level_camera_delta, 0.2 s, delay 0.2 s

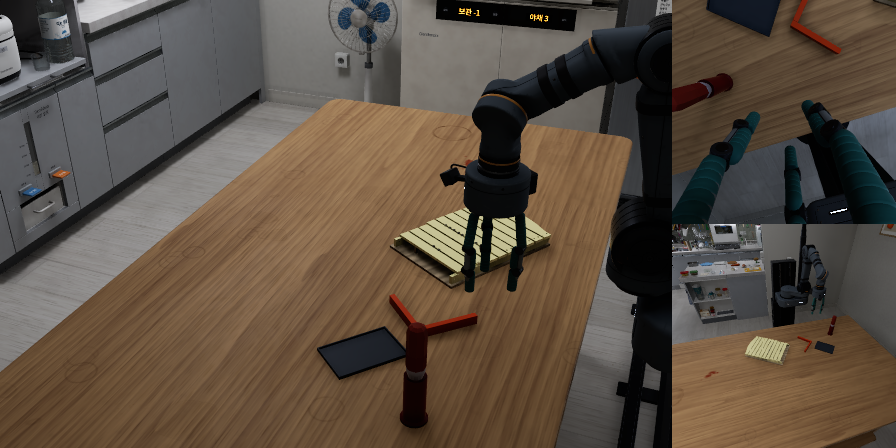R 241 726 1101, 0 100 1, 0 -1 100, 64. Base. Camera 945, -1 49 87, 100 2 0

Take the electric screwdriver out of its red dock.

R441487430499488500500 B500500500
